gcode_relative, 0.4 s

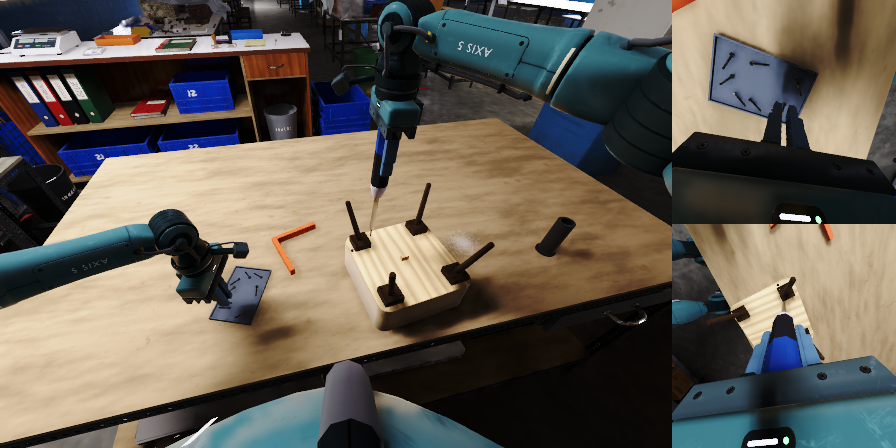R 567 -69 305, -1 3 -100, 98 18 0, 31. L 434 256 47, 3 -12 -99, -100 0 -3, 8. Base. Head 2 43. Camera 112 3 575, 73 3 -68, 4 -100 0

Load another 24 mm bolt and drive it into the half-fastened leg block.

T1 G91 G1 X19.2 Y16.2 Z-5.1 A-0.9 B-0.4 C0.0 S0.3
T2 G91 G1 X0.6 Y14.6 Z-6.3 A5.1 B1.4 C-1.5 S8.9
